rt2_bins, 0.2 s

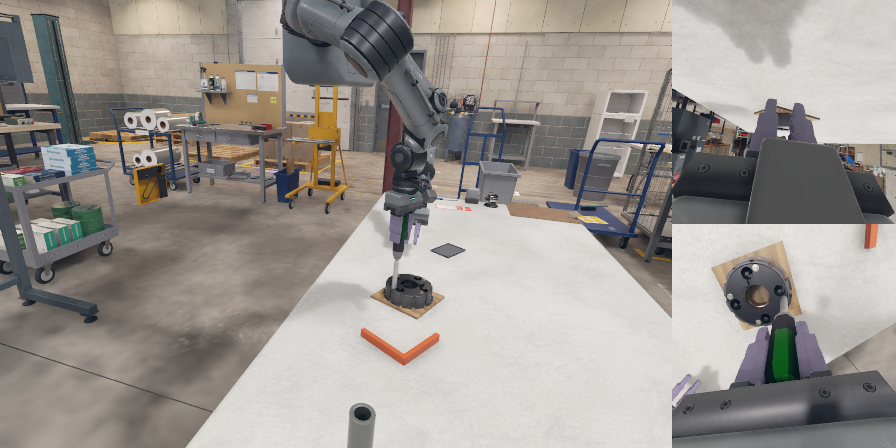R 301 -200 199, -1 1 -100, -40 -91 0, 28. L 259 124 64, 9 -69 -72, 99 14 0, 18. Base. Camera 525 -1080 549, -40 85 -34, 90 43 4

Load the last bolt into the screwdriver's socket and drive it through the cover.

0 128 128 129 128 128 128 254 128 128 128 128 128 128 207 128 128 128
